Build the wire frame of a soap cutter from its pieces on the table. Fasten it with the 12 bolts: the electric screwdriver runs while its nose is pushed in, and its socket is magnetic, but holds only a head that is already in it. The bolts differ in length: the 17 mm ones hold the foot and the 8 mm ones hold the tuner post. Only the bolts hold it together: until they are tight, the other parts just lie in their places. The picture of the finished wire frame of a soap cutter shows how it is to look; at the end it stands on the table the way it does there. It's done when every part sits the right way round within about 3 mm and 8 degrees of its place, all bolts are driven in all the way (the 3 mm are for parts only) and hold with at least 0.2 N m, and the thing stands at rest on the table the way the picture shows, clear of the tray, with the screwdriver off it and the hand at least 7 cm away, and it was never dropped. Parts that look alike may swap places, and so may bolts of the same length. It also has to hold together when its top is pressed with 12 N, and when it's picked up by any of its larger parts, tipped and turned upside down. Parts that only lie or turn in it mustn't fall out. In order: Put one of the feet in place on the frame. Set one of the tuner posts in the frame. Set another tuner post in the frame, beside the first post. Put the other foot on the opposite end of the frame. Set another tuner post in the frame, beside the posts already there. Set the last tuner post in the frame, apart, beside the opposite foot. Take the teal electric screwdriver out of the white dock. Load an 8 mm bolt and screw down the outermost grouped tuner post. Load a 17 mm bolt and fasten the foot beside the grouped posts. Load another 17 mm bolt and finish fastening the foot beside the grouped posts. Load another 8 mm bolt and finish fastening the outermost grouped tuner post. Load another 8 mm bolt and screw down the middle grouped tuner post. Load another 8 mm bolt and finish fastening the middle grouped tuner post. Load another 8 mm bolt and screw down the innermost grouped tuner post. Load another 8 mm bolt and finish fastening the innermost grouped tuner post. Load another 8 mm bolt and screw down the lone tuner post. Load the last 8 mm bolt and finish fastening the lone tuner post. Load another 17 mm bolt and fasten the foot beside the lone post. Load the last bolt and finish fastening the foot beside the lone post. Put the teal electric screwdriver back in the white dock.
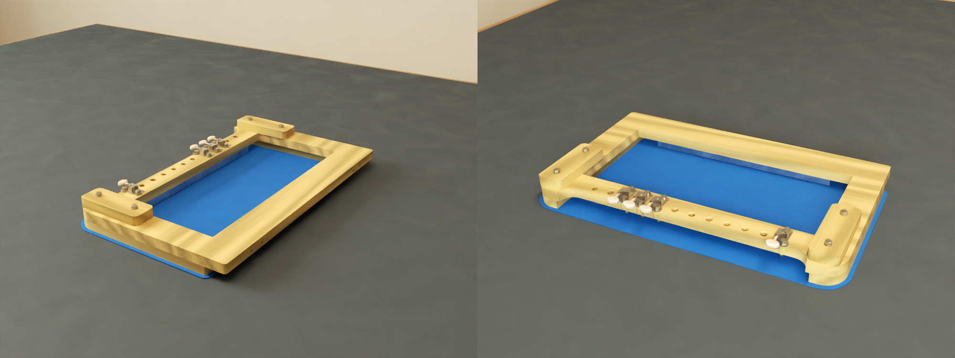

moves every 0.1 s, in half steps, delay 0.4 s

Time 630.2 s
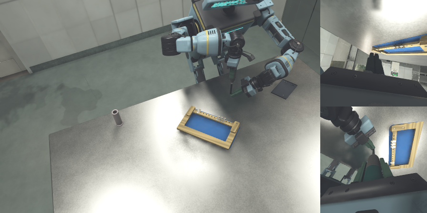C549 R569740501501600499461499408036e492688510 L571779501418557501499500400002e667751558

L502498502
R500492500 L508494501
R498488500 L518490500
R490486497 L530482500498504498500
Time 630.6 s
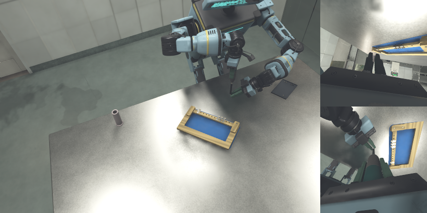C549 R569740501501600499461499408036e492688510 L571779501418557501499500400008e667752558

R477490493 L543478503493508495509e527478507
R454498490 L559482504481516490500
R431508485 L571492507468526484500
R414520477 L578506510455540478500
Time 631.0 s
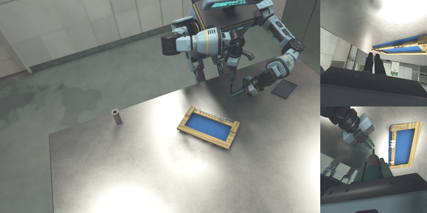C549 R569738501501600499461499408036e492688510 L573778501418558501499500400008e668751558

R404528472e416532525 L582514510446552473500
R404530474 L584520511444560469500
R406528478 L586522513446564469500
R406532478 L587524517450568468500e533476518
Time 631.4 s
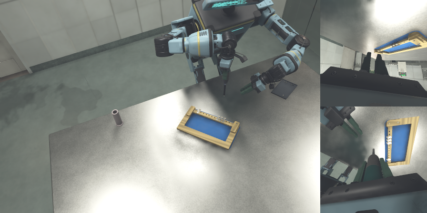C549 R555740498501600499461499408036e479693513 L589776502426567502478478405017e677746562

R408532478 L587522517453572468500
R421534480e446532535 L587520517460574469500
R439534484 L585518517464576468500
R464532490 L587518515468578468500
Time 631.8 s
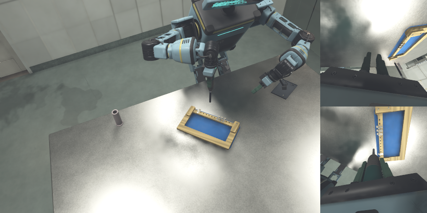C549 R537746493501600499461500408036e466698518 L605779504441581502438457434017e682743565

R483528496 L589518515472580469500
R496516499 L588518513478580469500
R500508500 L587522515482580468500
L578522514486578470500e520482516
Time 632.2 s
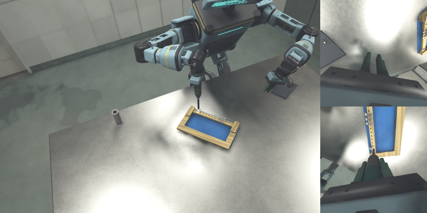C549 R522754489501600499461500408036e454706525 L623784508463593502407463492017e688738569

Re500498502 L570522511490570473500
R500498500 L554526509495552480500
L537528505498534486500
L519526504499516492500
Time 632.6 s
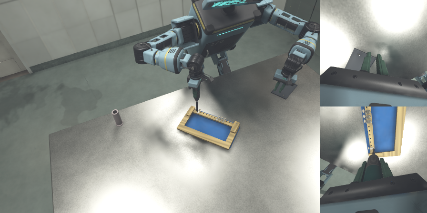C549 R520758488501600499461500408036e452708526 L642788511486599501415487551017e693735574

L506520501500506498500
hold
L500504500
hold
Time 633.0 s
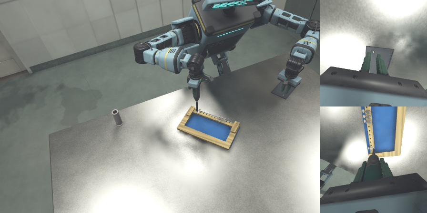C549 R520758488501600499461499408036e453708526 L652794513500600500436500577017e696734576

hold
hold
hold
hold
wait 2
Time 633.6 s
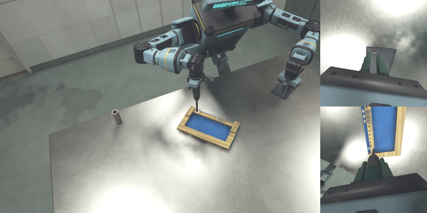C549 R520758488501600499461499408036e453708526 L653796513500600500437500578017e696735577

hold
hold
hold
hold
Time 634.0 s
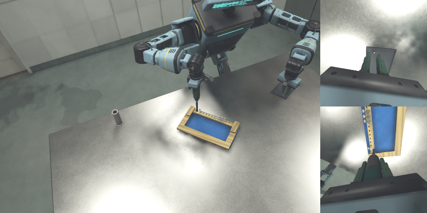C549 R520758488501600499461500408036e453708526 L653796513500600500437500578017e696735577

hold
hold
hold
hold
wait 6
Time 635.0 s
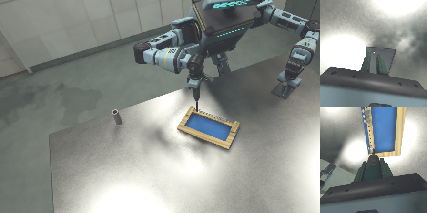C549 R520758488501600499461499408036e453708526 L653796513500600500437500578017e696735577

hold
hold
hold
hold
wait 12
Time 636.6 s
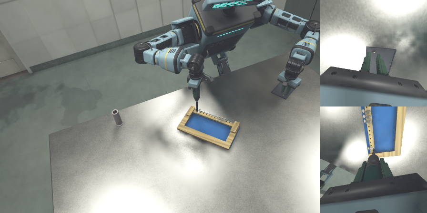C549 R520758488501600499461500408036e453708526 L653796513500600500437500578017e696735577

hold
hold
hold
hold
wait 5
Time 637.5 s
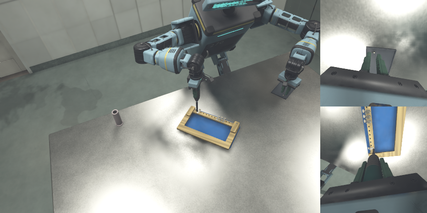C549 R520758488501600499461499408036e453708526 L653796513500600500437500578017e696735577

hold
hold
hold
hold
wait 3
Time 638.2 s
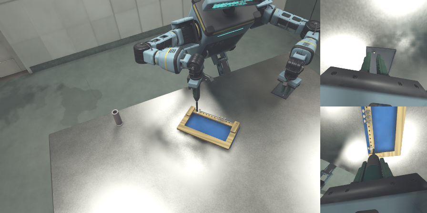C549 R520758488501600499461499408036e453708526 L653796513500600500437500578017e696735577

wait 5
R502498500 L500502500
R502500500 L500504500
R502502502 L500510500
R502502502 L500514500
R500502502 L500516500
R500502500 L500518500
R500504500 L500516500
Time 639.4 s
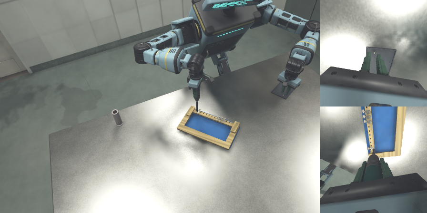C549 R521758488501600499461500408036e453708526 L653796513500600500437500578017e696736577

R500504500 L500514502
R500502500 L500508500
R500500500 L500506500500498500500
R500500500
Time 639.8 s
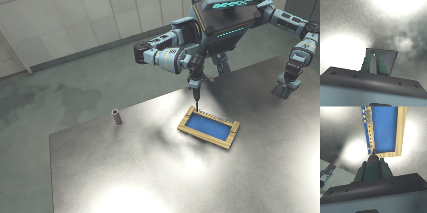C549 R521759489501600499461500408036e453709526 L653799513500600500437500578017e695737577

hold
hold
L500500500500500500483
hold
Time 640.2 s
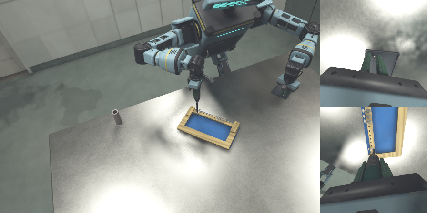C549 R521760488501600499461500408036e453709526 L653802513500600500437500577017e695738577

hold
hold
hold
hold
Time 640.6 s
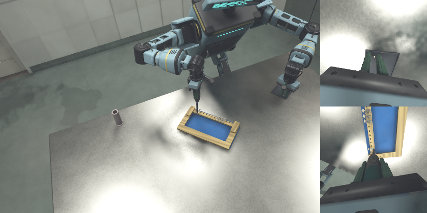C549 R521760488501600499461500408036e453709526 L653802513500600501436500577011e695738576

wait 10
L500500502
R500500500 L501500504
L501500508
R500500502 L502500512
R500500502 L500500514
L500500516
R500498500 L500498518e507492511
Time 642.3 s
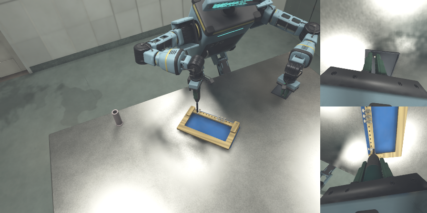C549 R521760488501600499461499408036e453709526 L653802513500600500436500577010e695738577

L500498516
L500498512
L499502510
hold
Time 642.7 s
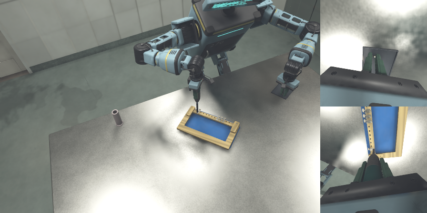C549 R521761489501600499461499408036e453709526 L653802516500600500436500577010e697738579

L500500502
hold
hold
hold
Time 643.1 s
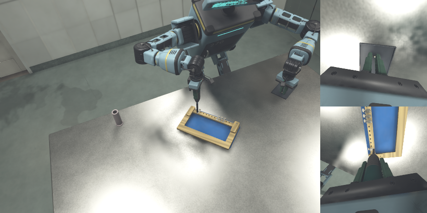C549 R521761489501600499461499408036e453709526 L653802519500600500436500577010e698737581

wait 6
L500500500500500500514
L500500500500500500508
hold
hold
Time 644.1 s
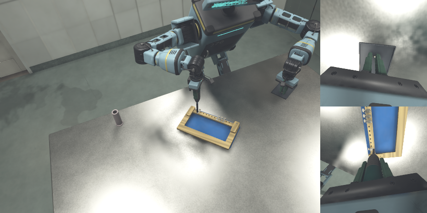C549 R521761489501600499461499408036e453709526 L653802519500600501436500577010e698738581

hold
R500502500 L500498500
R500506500 L500494500
R500510500 L500488500
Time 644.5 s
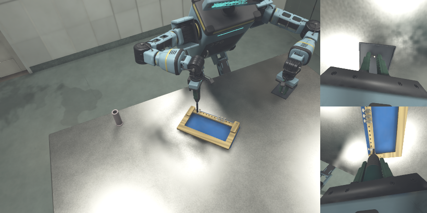C549 R521761489501600499461499408036e453709526 L653802519500600501436500577018e698738581

R500512500 L500484500
L500482500
R500508500 L500482500
R500508500 L502486500
L502492498
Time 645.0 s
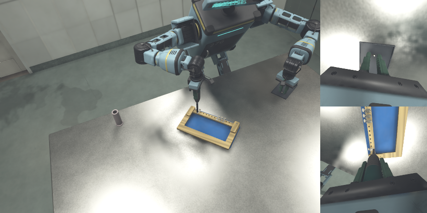C549 R521761489501600499461499408036e453709526 L653800519500600501437500577018e698737581

L500496498
R500508498
hold
R500508500
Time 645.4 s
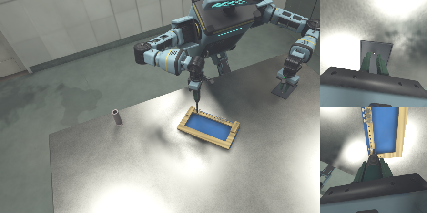C549 R521761489501600499461499408036e453709526 L653797519500600500436500577018e698736581

hold
hold
hold
hold
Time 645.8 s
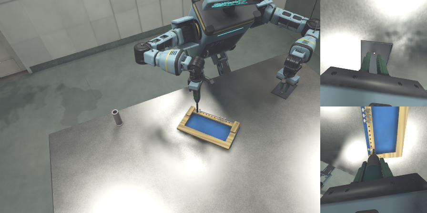C549 R521762488501600499461500408036e453709526 L653796519500600500436500577018e698735581

hold
R500508500
hold
R500508500
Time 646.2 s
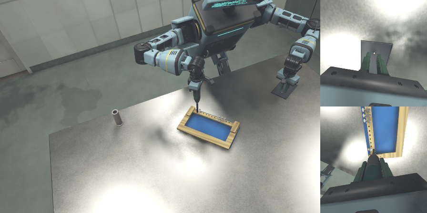C549 R521762488500600499461499408036e453709526 L653796519500600501436500577018e698735581

hold
R500508500
hold
R500508500
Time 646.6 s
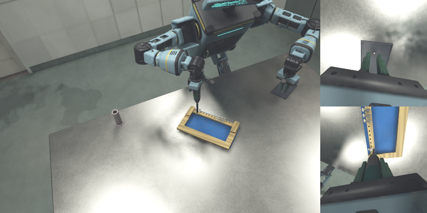C549 R521762489500600499461499408036e453709526 L653796519500600501436500577018e698735581

hold
R500508500
hold
hold
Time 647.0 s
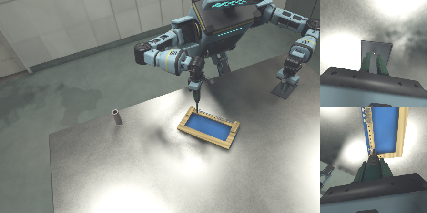C549 R521762489500600499461499408036e453709526 L653796519500600501436500577018e698735581

hold
hold
hold
hold
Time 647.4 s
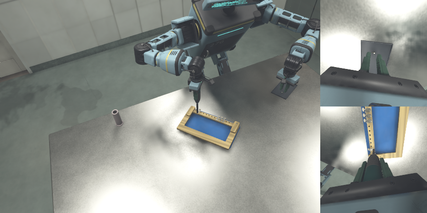C549 R521762488500600499461499408036e453709525 L653796519500600501436500577018e698735581

hold
hold
hold
hold
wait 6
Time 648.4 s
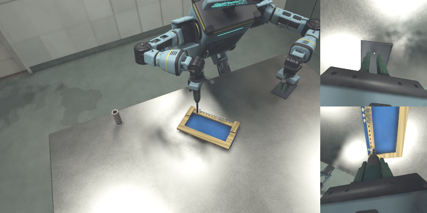C549 R521762489500600499461499408036e453709525 L653796519500600501436500577018e698735581

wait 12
R500506500 L502498500500494500500
R500502500500496498500 L504496499500486500491
R500498500500494498500 L506488501500470500500
R500494500500494500500 L510480501500452500500
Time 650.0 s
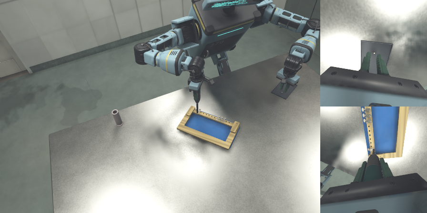C549 R521762489500600499461499408036e453709526 L653796519500600501436500577018e698735581

R500492500500496500500 L516472502500432500500e507486509
R500488500 L521468503500416500500
R500486500 L521464503500410500500
L521464503500410500500
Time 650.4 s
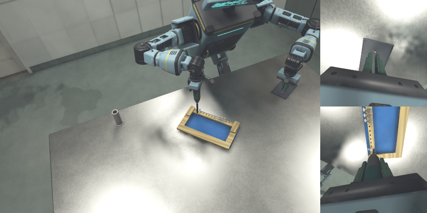C549 R521761489501600499463499407036e453709526 L654794519500600500425500566009e699735581

L518466502500418500500e507484509
L516470502500430500500
L514478500500446500500
L510486501500464500500
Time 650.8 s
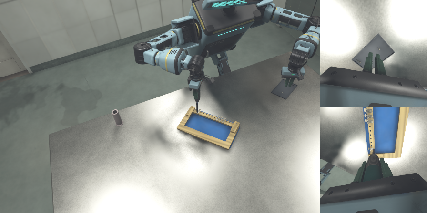C549 R521760488501600499465499407036e453708526 L658787519500600500401500510009e701733584

L504492499500482500500
L500498500500494500500
L500500500
hold
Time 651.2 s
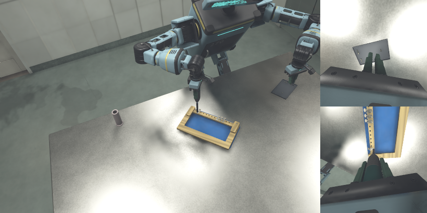C549 R521760488501600499465499407036e453708526 L661782520500600500407500464009e702730585

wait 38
L496508499500492500500
L487518496498482498500
L479534493498470496500
L472550489496458497500
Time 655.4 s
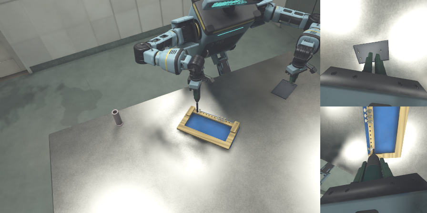C549 R521760488501600499464499407036e453708526 L662781520500600500409500459009e702730585

L472560489496460497500e486524484
L479558491496468499500
L489544493496482499500
L496530501498492500500
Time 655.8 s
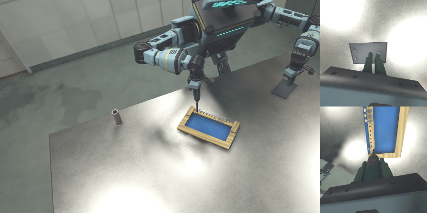C549 R521760488501600499464499407036e453708526 L658786518502600499417501445009e701732584

L500514500
hold
hold
hold
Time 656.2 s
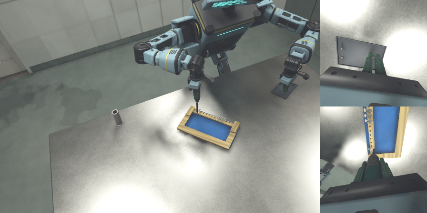C549 R521760488501600499464499407036e453708526 L655797517503600497429500429009e698737581

L500500502
hold
hold
hold
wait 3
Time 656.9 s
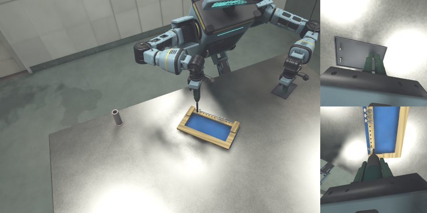C549 R521760488501600499464499407036e453708526 L655798517503600497430500429009e698738581

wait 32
L500502500500502500500
L500506500
L498510500500504500500
L498512498500506500500
L498514498500506500500
L500512500500504500500
L500506500
L500502500500502500500
